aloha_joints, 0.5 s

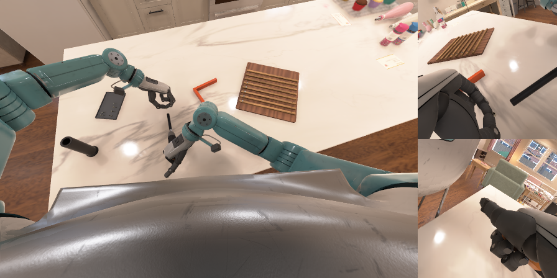R joints 33 6 -58 100 65 -79 -36, 254 100 39, -28 8 -96, -26 95 15, 0, tips 67 94 79, 22 37 62, 5 34 57. L joints 80 37 -95 71 126 -58 -55, 489 150 53, -33 -9 -94, -24 97 -1, 0, tips 18 -39 106, 20 -51 108, 7 -45 63. Torso joints 280. Base. Head -4 68. Camera 136 -4 550, 37 -3 -93, -7 -100 0
[1.388, 0.652, -1.661, 1.236, 2.199, -1.012, -0.954, 0.00, 0.018, -0.039, 0.106, 0.020, -0.051, 0.108, 0.007, -0.045, 0.063, 0.580, 0.111, -1.020, 1.746, 1.131, -1.383, -0.634, 0.00, 0.067, 0.094, 0.079, 0.022, 0.037, 0.062, 0.005, 0.034, 0.057, 0.280, 0.000, 0.000, 0.000, -0.068, 1.186]

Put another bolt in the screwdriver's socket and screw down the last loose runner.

[1.388, 0.653, -1.661, 1.237, 2.199, -1.012, -0.954, 0.00, 0.019, -0.044, 0.103, 0.020, -0.046, 0.105, 0.007, -0.045, 0.063, 0.660, 0.059, -1.047, 1.662, 1.081, -1.431, -0.597, 0.00, 0.063, 0.096, 0.079, 0.023, 0.040, 0.059, 0.005, 0.039, 0.055, 0.280, 0.000, 0.000, 0.000, -0.067, 1.186]
